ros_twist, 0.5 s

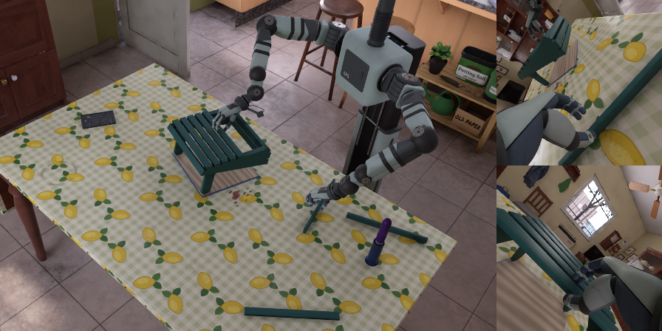R 647 -138 178, 42 5 -91, 91 -1 42, 27, tips 13 21 104, 20 60 105, 5 60 105, -8 36 46. L 452 293 55, -1 -1 -100, -53 85 0, 30, tips 12 -18 104, 20 -60 105, 5 -60 105, -8 -34 55. Base. Camera 1400 1222 1449, -40 -61 -69, -87 49 7

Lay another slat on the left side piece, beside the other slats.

right_twist: {linear: {x: -0.010, y: -0.001, z: 0.033}, angular: {x: 0.00, y: 0.00, z: 0.00}}
right_gripper: {position: 0.030}
right_thumb: {thumb_x: 0.000, thumb_y: -0.004, thumb_z: 0.000}
right_index: {index_x: 0.000, index_y: 0.000, index_z: 0.000}
right_middle: {middle_x: 0.000, middle_y: 0.000, middle_z: 0.000}
right_ring: {ring_x: 0.000, ring_y: -0.002, ring_z: 0.013}
left_twist: {linear: {x: 0.000, y: 0.000, z: 0.000}, angular: {x: 0.00, y: 0.00, z: 0.00}}
left_gripper: {position: 0.030}
left_thumb: {thumb_x: 0.000, thumb_y: 0.000, thumb_z: 0.000}
left_index: {index_x: 0.000, index_y: 0.000, index_z: 0.000}
left_middle: {middle_x: 0.000, middle_y: 0.000, middle_z: 0.000}
left_ring: {ring_x: 0.000, ring_y: 0.000, ring_z: 0.000}
cmd_vel: {linear: {x: 0.000, y: 0.000}, angular: {z: 0.000}}
